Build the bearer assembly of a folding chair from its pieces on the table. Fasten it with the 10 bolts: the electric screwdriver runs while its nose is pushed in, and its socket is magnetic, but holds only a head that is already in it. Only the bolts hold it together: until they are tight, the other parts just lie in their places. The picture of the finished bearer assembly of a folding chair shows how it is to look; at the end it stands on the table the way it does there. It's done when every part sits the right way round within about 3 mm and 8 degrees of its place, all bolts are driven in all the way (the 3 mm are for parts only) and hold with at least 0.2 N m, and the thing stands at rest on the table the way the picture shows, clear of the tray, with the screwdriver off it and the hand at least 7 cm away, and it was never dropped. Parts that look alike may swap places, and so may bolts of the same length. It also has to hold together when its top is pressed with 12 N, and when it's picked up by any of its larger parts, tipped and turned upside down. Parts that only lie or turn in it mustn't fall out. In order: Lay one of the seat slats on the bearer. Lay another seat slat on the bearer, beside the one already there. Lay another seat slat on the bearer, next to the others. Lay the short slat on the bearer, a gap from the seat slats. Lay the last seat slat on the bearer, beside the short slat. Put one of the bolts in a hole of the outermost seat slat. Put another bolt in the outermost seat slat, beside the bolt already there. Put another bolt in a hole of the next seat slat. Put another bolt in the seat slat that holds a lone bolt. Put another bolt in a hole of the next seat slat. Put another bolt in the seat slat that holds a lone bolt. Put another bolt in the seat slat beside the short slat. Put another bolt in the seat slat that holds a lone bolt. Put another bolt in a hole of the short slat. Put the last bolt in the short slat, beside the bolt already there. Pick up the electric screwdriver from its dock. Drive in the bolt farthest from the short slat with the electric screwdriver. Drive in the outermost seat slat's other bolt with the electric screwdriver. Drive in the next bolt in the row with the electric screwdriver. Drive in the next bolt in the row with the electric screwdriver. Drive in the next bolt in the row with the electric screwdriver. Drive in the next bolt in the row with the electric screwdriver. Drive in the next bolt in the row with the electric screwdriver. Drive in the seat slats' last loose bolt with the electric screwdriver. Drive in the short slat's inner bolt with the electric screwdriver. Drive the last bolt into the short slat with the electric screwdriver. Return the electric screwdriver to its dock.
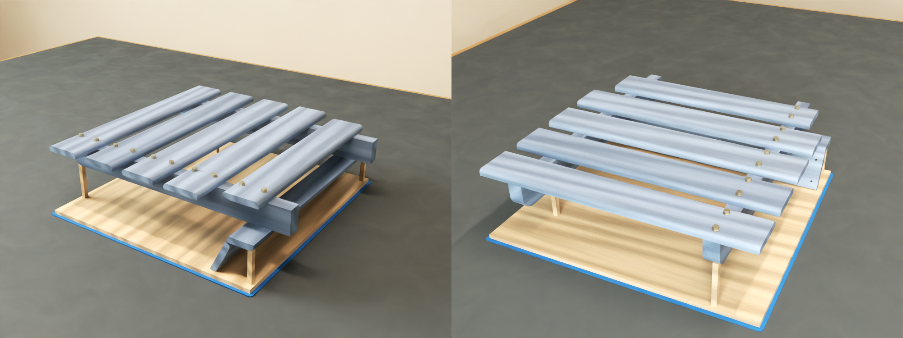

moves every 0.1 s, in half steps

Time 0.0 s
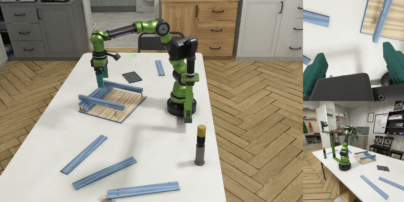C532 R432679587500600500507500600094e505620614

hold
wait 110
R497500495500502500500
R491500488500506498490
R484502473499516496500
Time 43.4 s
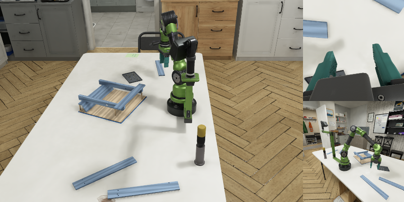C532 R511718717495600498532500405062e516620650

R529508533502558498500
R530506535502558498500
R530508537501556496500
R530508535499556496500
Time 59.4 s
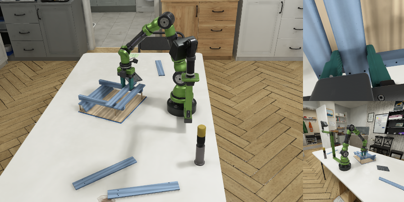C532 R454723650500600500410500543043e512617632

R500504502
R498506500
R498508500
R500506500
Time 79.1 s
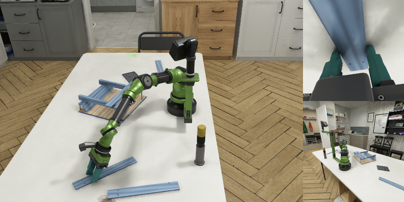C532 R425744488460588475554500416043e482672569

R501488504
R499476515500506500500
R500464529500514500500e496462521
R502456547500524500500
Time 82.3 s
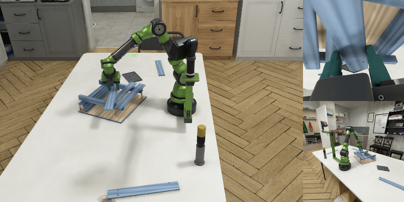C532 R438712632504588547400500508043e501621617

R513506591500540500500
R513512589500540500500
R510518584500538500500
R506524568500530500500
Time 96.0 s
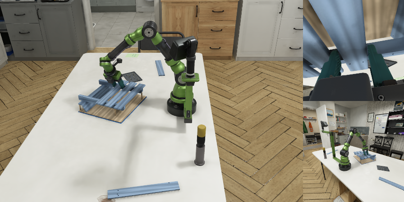C532 R441723657521588542410500544047e491626624

R500492500500502500500
R504486501500506502500
R511480502498514502500
R519478504495528503500
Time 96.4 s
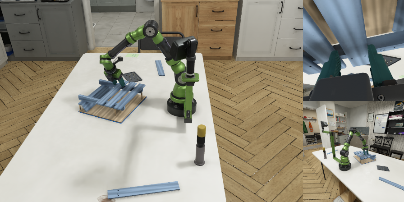C532 R442719657523589539414500551047e493625624

R526478507493540504500
R530482508493550506500
R530484508491554508500
R528486508492556510500
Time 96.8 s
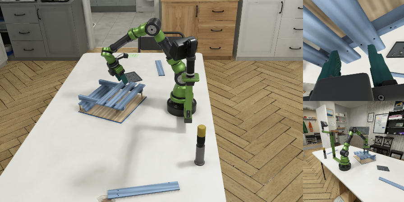C532 R448715658530592524439500579047e496623627

R526488509492558512500
R524488507493558514504
R518488508493556516500
R515488511495556517500
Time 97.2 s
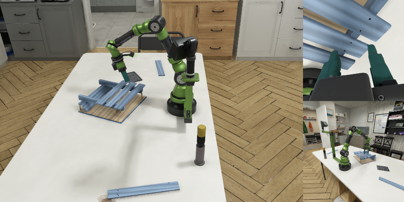C532 R453713660526596506477500597047e501621630

R513488514497556517500
R509488514499556516500
R508488517500556518500
R506488517502556520500
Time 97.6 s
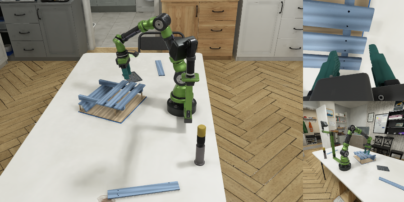C532 R455710664513599497520500598051e507619631

R504486520506556519500
R503486522508554519500
R501488526510554518505
R500490527512554516503
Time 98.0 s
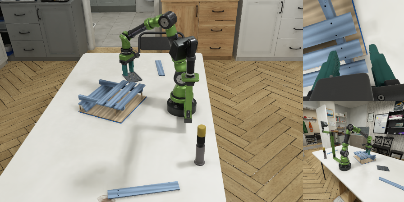C532 R455708669499600501558500582051e514616630

R500490529514556516500
R500488531515556515504
R501488533515554513500
R499490535517554511500
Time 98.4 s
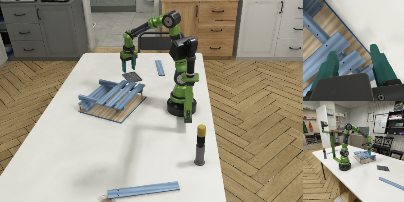C532 R456705676491599514586500552054e519615629

R500490537519556510500
R500490537520556508503
R500492541520556506500
R501494543519556502503
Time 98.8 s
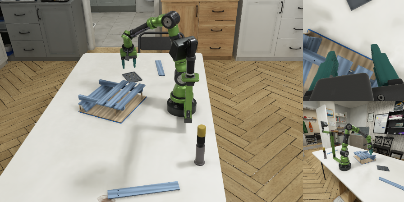C532 R455704683495595529598500518057e518615628

R501494543518558500500
R503496544518558500500
R506496546516558499500
R506498550514558497503
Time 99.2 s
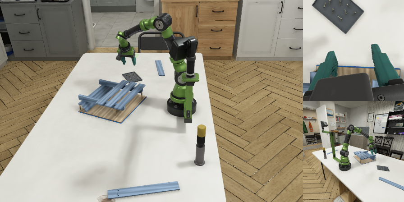C532 R456702693510591541597500475058e508618628

R509500551513558495500
R511502553509558494500
R511504553507556494500
R512508555505558497500
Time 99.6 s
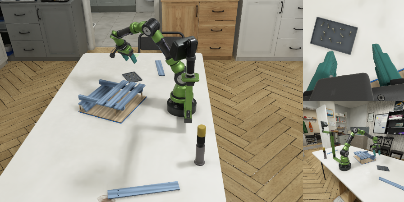C532 R458703705534587537574500432061e493626632

R515510554504558497500
R517512554502558500504
R518516556500558502500
R521518559499558504500
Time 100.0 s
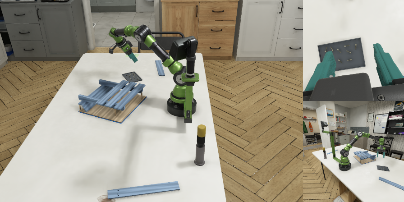C532 R461705716546586521542500409065e481637643

R521518563497558507497
R521520563498556511500
R526524564501556512500
R530526565501556516500
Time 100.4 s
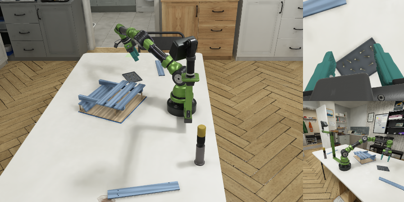C532 R467711731543590498494500400063e479651662

R530526565504556518507
R532526565506556519500
R534528566507554521500
R537528570510554520500
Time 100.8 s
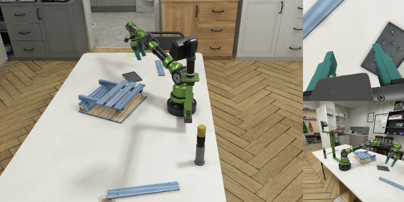C532 R474716745526596487454500411062e487662679

R538530572515552521500
R540530573517552521500
R542528573519552521500
R544526572523552520500
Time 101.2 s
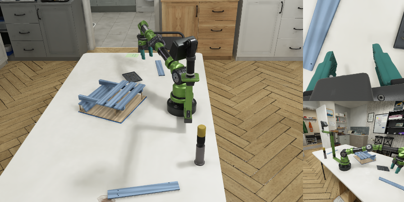C532 R483723761507599492423500436062e499669690

R548526574526550517500
R552528573528550517500
R553532575532550514500
R552530571531548510500e500500500
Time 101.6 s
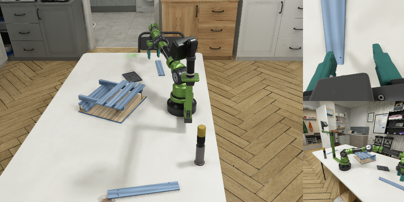C532 R494729776496599511405500469062e504668692

R548528561528542506500
R539522547524532505500e487510497
R529514533519520502500
R514506519512510499500
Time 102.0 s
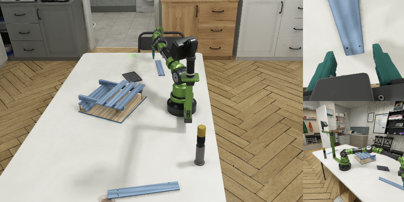C532 R502734785497596526401500489062e503670692

hold
R500502502
R500500500500500500500
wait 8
R500502500500500500503
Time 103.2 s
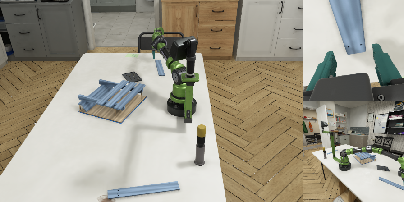C532 R502734786497596527400500490062e503670692

R502506498
R501512494500500500496
R499520488
R499528484
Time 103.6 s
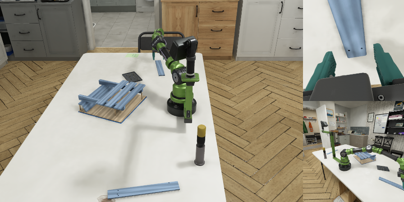C532 R502736784497596527401500490065e501670691

R499532486
R498530488
R500526492
R501518496
